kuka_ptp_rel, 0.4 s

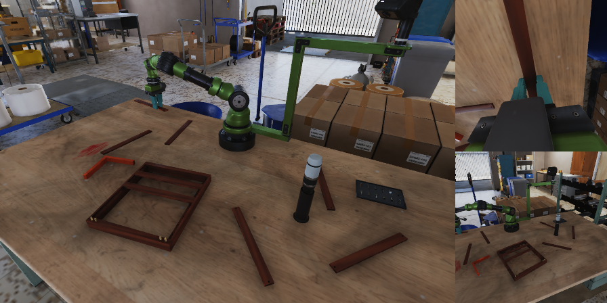R joints 57 63 -66 79 31 89 -57, -25 -509 63, 0 0 -100, -100 7 0, 24. Camera 871 459 586, -72 -42 -54, -51 86 1

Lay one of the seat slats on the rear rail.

PTP_REL {A1 -9.97, A2 -6.63, A3 3.30, A4 3.82, A5 -5.40, A6 -2.77, A7 -12.82}
GRIP(21.2)
